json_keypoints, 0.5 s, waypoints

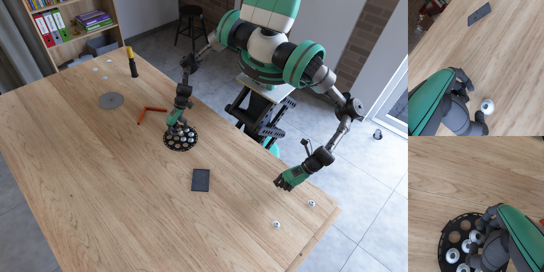R 514 -88 818, -14 31 -94, 94 -25 -23, 14, tips 17 27 107, 18 67 107, 6 45 64, -10 42 57, -22 41 52. L 347 427 783, 0 0 -100, -89 46 0, 25, tips 17 -19 106, 17 -75 107, 6 -44 74, -10 -40 66, -21 -39 60. Base. Camera 1018 608 1774, -45 -48 -75, -73 68 1
{"right": {"points": [531.7, -126.0, 931.0, 498.3, -84.1, 822.3, 530.5, -92.9, 814.4], "thumb": [16.9, 26.6, 106.7], "index": [17.6, 67.0, 107.4], "middle": [6.4, 44.8, 64.4], "ring": [-9.9, 42.0, 57.1], "little": [-21.7, 41.0, 52.4]}, "left": {"points": [347.5, 427.2, 902.6, 326.9, 437.7, 782.7, 367.3, 416.8, 782.5], "thumb": [16.6, -18.8, 106.3], "index": [16.6, -74.8, 107.4], "middle": [6.3, -43.7, 74.1], "ring": [-9.9, -40.0, 66.1], "little": [-21.2, -39.3, 59.8]}, "base": [0.0, 0.0, 0.000]}

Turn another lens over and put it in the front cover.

{"right": {"points": [520.0, -108.2, 923.3, 508.8, -104.2, 803.5, 528.5, -107.8, 803.2], "thumb": [17.0, 30.6, 105.0], "index": [17.7, 63.4, 106.4], "middle": [6.4, 44.6, 65.0], "ring": [-10.0, 41.4, 57.3], "little": [-21.4, 41.0, 52.4]}, "left": {"points": [347.8, 427.2, 902.4, 327.4, 437.6, 782.5, 367.6, 416.9, 782.4], "thumb": [16.6, -18.6, 106.3], "index": [16.6, -73.9, 107.3], "middle": [6.3, -43.7, 73.8], "ring": [-9.9, -40.1, 66.2], "little": [-21.0, -39.3, 59.8]}, "base": [0.0, -0.2, 0.000]}
